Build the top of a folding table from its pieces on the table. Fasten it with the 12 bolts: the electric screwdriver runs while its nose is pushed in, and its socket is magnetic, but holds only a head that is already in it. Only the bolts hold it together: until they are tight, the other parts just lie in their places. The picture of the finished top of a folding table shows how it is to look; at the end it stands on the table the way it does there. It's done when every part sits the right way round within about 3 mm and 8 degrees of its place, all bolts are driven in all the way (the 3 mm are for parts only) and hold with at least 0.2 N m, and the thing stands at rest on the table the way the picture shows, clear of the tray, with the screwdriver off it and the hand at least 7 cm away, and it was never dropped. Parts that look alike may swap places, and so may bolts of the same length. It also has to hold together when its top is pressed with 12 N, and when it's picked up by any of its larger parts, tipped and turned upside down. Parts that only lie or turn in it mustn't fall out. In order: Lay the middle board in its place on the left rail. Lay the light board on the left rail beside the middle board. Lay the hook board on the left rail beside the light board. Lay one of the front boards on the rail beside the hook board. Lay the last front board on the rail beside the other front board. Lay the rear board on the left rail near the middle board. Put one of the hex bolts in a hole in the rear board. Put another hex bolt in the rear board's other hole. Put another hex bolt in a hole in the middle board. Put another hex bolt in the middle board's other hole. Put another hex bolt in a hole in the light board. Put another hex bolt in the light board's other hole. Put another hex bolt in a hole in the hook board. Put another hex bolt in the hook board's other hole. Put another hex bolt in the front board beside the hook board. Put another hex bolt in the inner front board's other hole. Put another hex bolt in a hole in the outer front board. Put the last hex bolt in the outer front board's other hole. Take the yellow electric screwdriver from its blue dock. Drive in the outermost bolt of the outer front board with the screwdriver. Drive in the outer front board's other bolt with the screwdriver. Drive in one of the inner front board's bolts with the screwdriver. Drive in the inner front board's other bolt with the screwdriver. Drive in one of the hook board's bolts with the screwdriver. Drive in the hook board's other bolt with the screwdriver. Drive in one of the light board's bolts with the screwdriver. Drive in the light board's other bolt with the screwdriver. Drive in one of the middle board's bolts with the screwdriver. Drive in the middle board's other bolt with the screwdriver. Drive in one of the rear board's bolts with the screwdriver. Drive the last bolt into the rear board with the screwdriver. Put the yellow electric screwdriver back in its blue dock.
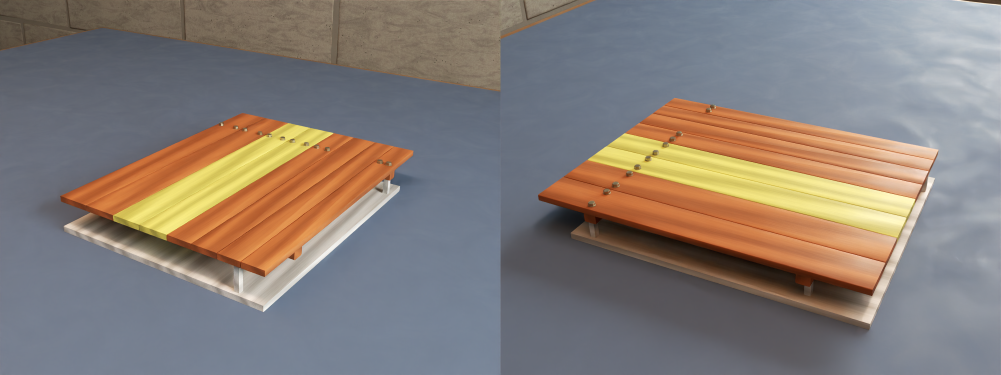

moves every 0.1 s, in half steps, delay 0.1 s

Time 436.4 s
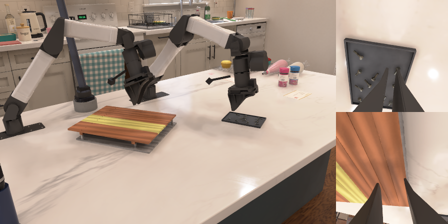C522 R467597506527590465529527592032 L562608511504600496549501587012

L514510498
L519510497
L519510497
L519510497503500497500
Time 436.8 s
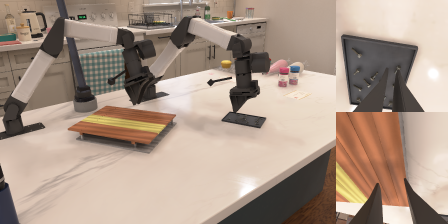C522 R467597506527590465529527592032 L564610511504600496549501587012

L517508498
L516508500
L511506498
L507506499
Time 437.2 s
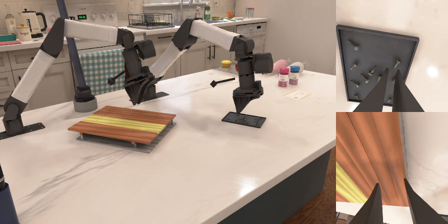C522 R467597506527590465529527592032 L567611510505600497549500587012

hold
hold
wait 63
L498510507503500500500
L501504504502500499500
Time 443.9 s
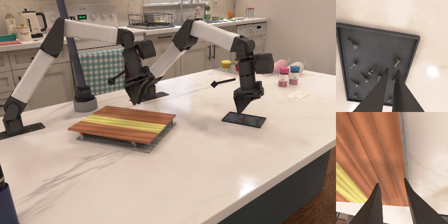C522 R467597506527590465529527592032 L568610509506600496549500587012

L504492502497500497500
L506488498496500493500
L504490499496500493500
L504494502498498494500
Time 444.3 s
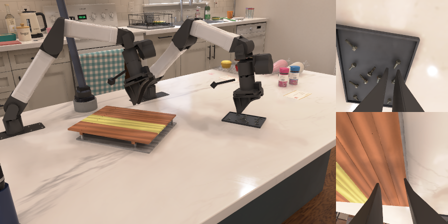C522 R467597506527590465529527592032 L568610509508600495549500587012

L499494498498500494500
L500492503496500493500
L498492504496500493500
hold
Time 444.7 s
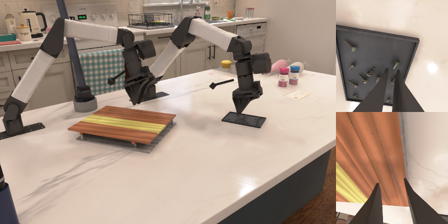C522 R467597506527590465529527592032 L568610509512599493549500587012

L498498504499500498500
hold
L502492496499500496500
hold
